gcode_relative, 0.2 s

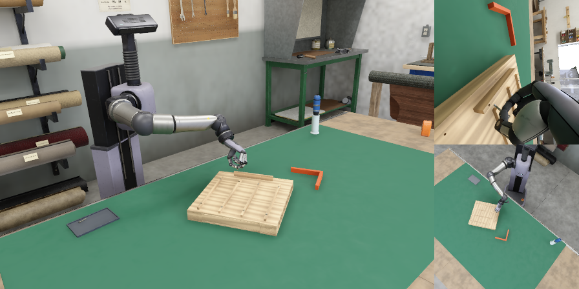R 608 -186 77, 0 -47 -88, 100 1 0, 0, tips 15 34 90, 16 45 91, 6 36 58, -8 35 51. Base. Camera 1005 -1321 654, -36 86 -37, 93 37 -4

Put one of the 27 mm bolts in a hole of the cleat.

G91 G1 X0.0 Y0.0 Z0.0 A-0.4 B0.2 C0.0 S0.1
